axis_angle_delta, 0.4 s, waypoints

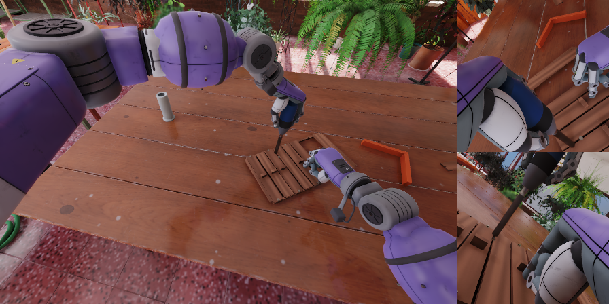R 550 -147 27, 48 27 -84, 73 42 54, 0, tips 21 44 81, 17 47 124, 7 44 74, -10 40 66. L 595 -47 142, -1 -2 -100, -50 86 -1, 25, tips 15 -26 124, 22 -69 125, 4 -64 123, -12 -64 122. Base. Head 13 50. Camera 181 17 478, 63 14 -77, 22 -97 0

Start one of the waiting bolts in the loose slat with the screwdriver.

right position: 0.0 0.0 0.0; thumb: 0.0 0.0 0.0; index: 0.0 0.1 0.1; middle: 0.0 0.0 -0.1; ring: 0.0 0.0 0.0
left position: 0.4 -0.3 1.9; rotation: -0.97 -0.23 -0.05 0.1; gripper: 1.0; thumb: 0.5 -3.0 -1.1; index: -0.2 2.0 -0.7; middle: 0.0 0.4 -0.1
base: 0.0 0.0 0.0
head: -0.2 0.0
